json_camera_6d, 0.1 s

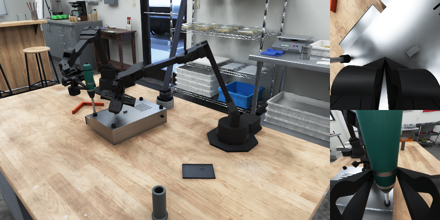R -330 -101 1129, 74 52 -42, -63 35 -69, 37. L -229 12 1184, -27 70 66, 96 25 13, 0. Camera 587, -2 -91 -41
{"right": {"position": [-0.330, -0.101, 1.129], "rotation": [0.212, -0.783, -0.584, -0.633, 0.345, -0.693], "gripper": 0.037}, "left": {"position": [-0.229, 0.012, 1.184], "rotation": [0.074, -0.670, 0.739, 0.961, 0.246, 0.127], "gripper": 0.000}}

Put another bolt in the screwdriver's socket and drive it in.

{"right": {"position": [-0.330, -0.101, 1.129], "rotation": [0.210, -0.783, -0.585, -0.633, 0.346, -0.692], "gripper": 0.027}, "left": {"position": [-0.229, 0.012, 1.184], "rotation": [0.074, -0.670, 0.739, 0.960, 0.248, 0.128], "gripper": 0.000}}
